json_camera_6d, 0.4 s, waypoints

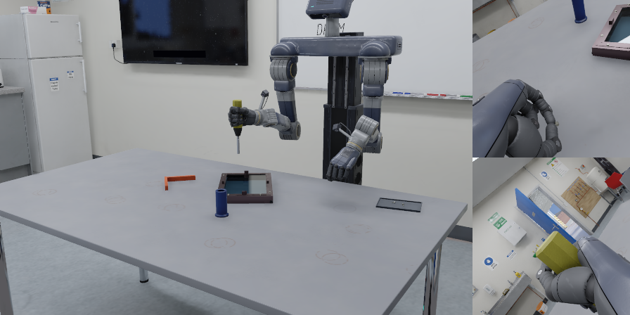R -3 -163 1862, -15 18 -97, -98 -17 12, 0, tips 36 65 102, 20 35 71, 5 34 71, -9 29 68, -21 29 65. L 357 89 1792, -17 90 40, 65 -20 73, 0, tips 18 -39 106, 20 -51 108, 7 -45 63, -11 -42 56, -22 -42 51. Base. Camera 602, -2 -97 -24
{"right": {"position": [-0.003, -0.163, 1.862], "rotation": [0.143, -0.968, -0.204, -0.978, -0.170, 0.119], "gripper": 0.000, "thumb": [0.036, 0.065, 0.102], "index": [0.020, 0.035, 0.071], "middle": [0.005, 0.034, 0.071], "ring": [-0.009, 0.029, 0.068], "little": [-0.021, 0.029, 0.065]}, "left": {"position": [0.357, 0.089, 1.792], "rotation": [-0.736, -0.388, 0.554, 0.654, -0.199, 0.730], "gripper": 0.000, "thumb": [0.018, -0.039, 0.106], "index": [0.020, -0.051, 0.108], "middle": [0.007, -0.045, 0.063], "ring": [-0.011, -0.042, 0.056], "little": [-0.022, -0.042, 0.051]}, "base": [0.000, 0.000, 0.000]}

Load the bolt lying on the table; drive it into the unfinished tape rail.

{"right": {"position": [0.070, -0.170, 1.797], "rotation": [0.130, -0.974, -0.183, -0.991, -0.122, -0.053], "gripper": 0.000, "thumb": [0.034, 0.074, 0.096], "index": [0.021, 0.045, 0.053], "middle": [0.005, 0.045, 0.056], "ring": [-0.011, 0.043, 0.052], "little": [-0.022, 0.040, 0.045]}, "left": {"position": [0.450, 0.082, 1.758], "rotation": [-0.721, -0.277, 0.636, 0.689, -0.191, 0.699], "gripper": 0.000, "thumb": [0.019, -0.044, 0.104], "index": [0.020, -0.047, 0.105], "middle": [0.007, -0.045, 0.063], "ring": [-0.010, -0.042, 0.056], "little": [-0.021, -0.041, 0.052]}, "base": [0.000, 0.000, 0.000]}
